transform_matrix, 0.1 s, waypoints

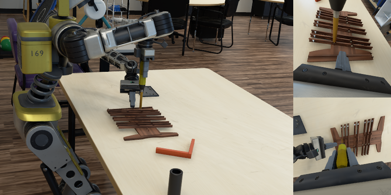R 399 26 953, 1 0 -100, 0 -100 0, 31. L 377 78 789, -20 -76 -62, -97 26 0, 0. Base. Camera -263 -1587 1481, 37 86 -34, 93 -37 7
right matrix: 1.000 0.000 0.005 0.399 0.000 -1.000 -0.003 0.026 0.005 0.003 -1.000 0.953; gripper: 0.031
left matrix: -0.162 -0.966 -0.201 0.377 -0.598 0.258 -0.759 0.078 0.785 -0.002 -0.619 0.789; gripper: 0.000
base: 0.000 0.000 0.000

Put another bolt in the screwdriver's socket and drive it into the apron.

right matrix: 1.000 0.000 0.001 0.399 0.000 -1.000 0.006 0.026 0.001 -0.006 -1.000 0.951; gripper: 0.021
left matrix: -0.161 -0.966 -0.201 0.378 -0.600 0.257 -0.757 0.078 0.784 -0.002 -0.621 0.787
base: -0.001 0.000 0.000
